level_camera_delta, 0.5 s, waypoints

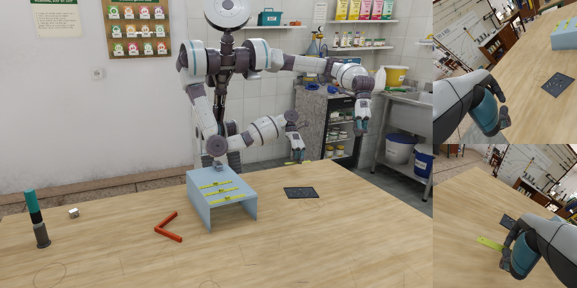R 431 683 1438, 1 100 -5, 3 -5 -100, 0, tips 24 46 132, 27 70 135, 9 56 79. L 663 477 1307, 0 100 0, 18 0 98, 1, tips 24 -43 133, 27 -74 135, 9 -54 92. Base. Camera 752, 0 37 93, 100 1 0

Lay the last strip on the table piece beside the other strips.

R441464463500497500501t501506497i501494497m500500500 L499500501500500500501t500500500i499500500m500500500
